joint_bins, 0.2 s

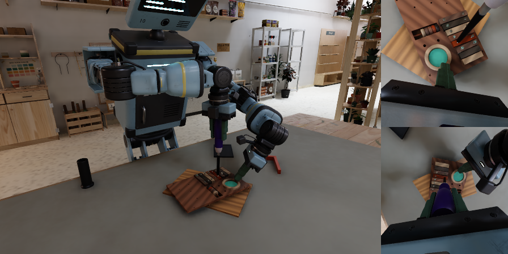R joints 106 8 -89 86 -94 89 -31, 470 31 198, -1 2 -100, 95 32 0, 34. L joints 78 12 -63 50 86 -89 -101, 533 72 44, -34 -41 -84, -76 64 -1, 0. Torso joints 456. Base. Camera 1022 -445 472, -80 51 -31, 55 83 -3

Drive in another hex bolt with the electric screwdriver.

128 128 128 128 128 128 128 47 128 128 128 128 128 128 128 0 128 128 128 128
